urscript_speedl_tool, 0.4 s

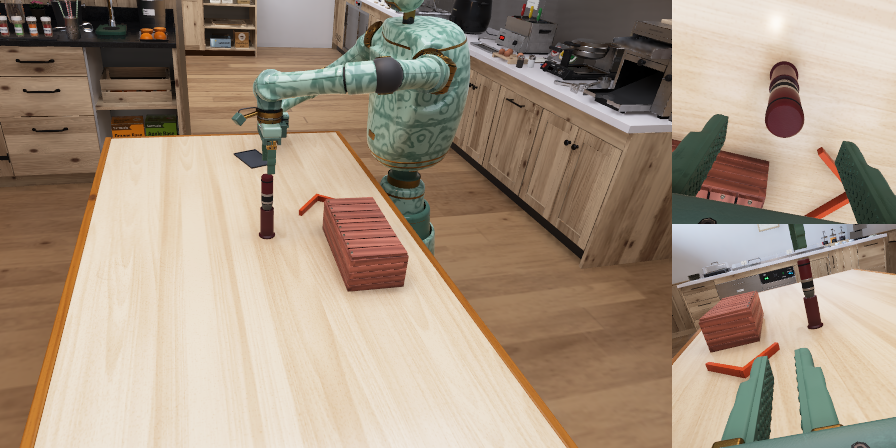R -169 665 1776, 18 0 -98, -98 0 -18, 18. L -142 582 1294, -1 100 0, -27 0 96, 80. Base. Camera 1575, 4 51 86, 100 -7 0

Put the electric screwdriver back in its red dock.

speedl(in_tool([0.000, 0.000, 0.000, 0.00, 0.00, 0.00]), a=5) # right
rq_move(214) # right
speedl(in_tool([-0.002, 0.001, -0.028, 0.00, 0.00, 0.00]), a=5) # left
rq_move(68) # left
set_base([0.000, 0.000, 0.000])
